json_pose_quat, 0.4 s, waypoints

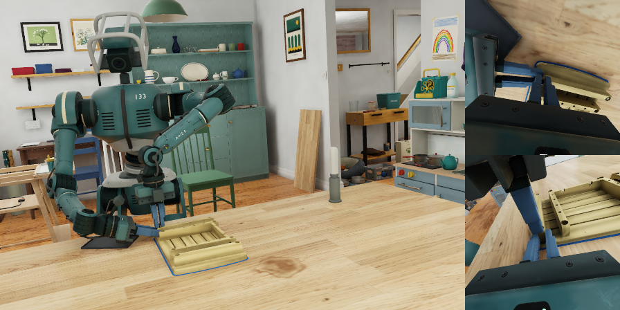R 468 96 28, -21 92 -33, 97 22 0, 13. L 459 107 53, 0 2 -100, -30 95 2, 6. Base. Camera 1702 215 447, -98 11 -16, 12 99 -8
{"right": {"position": [0.468, 0.096, 0.028], "rotation": [0.454, -0.507, -0.637, -0.362], "gripper": 0.013}, "left": {"position": [0.459, 0.107, 0.053], "rotation": [0.002, -0.150, 0.989, 0.012], "gripper": 0.006}, "base": [0.000, 0.000, 0.000]}

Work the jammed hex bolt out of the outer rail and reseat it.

{"right": {"position": [0.466, 0.095, 0.020], "rotation": [0.450, -0.509, -0.642, -0.357], "gripper": 0.000}, "left": {"position": [0.460, 0.106, 0.056], "rotation": [0.001, -0.150, 0.989, 0.006], "gripper": 0.000}}
